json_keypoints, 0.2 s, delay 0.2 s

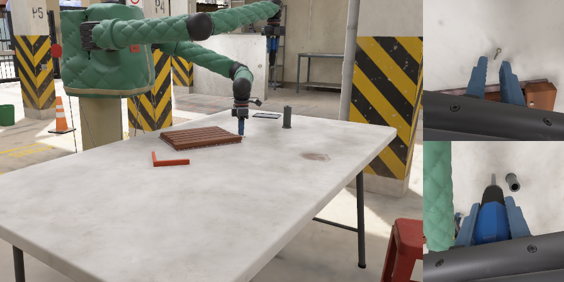R 802 232 382, 0 0 -100, 76 64 0, 31. L 758 -75 26, 0 -1 -100, 50 -87 1, 18. Base. Camera 1387 -1719 470, -41 87 -27, 90 43 0
{"right": {"points": [802.1, 232.7, 502.0, 782.4, 216.0, 382.0, 821.5, 249.0, 382.0]}, "left": {"points": [758.4, -74.5, 145.8, 767.9, -91.8, 25.9, 748.9, -58.9, 25.7]}, "base": [0.0, 0.0, 0.000]}

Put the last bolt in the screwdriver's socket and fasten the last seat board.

{"right": {"points": [802.4, 232.2, 502.9, 794.5, 225.8, 382.9, 809.7, 238.7, 382.8]}, "left": {"points": [760.3, -73.3, 146.3, 769.8, -90.5, 26.4, 750.8, -57.6, 26.2]}, "base": [0.0, 0.1, 0.000]}
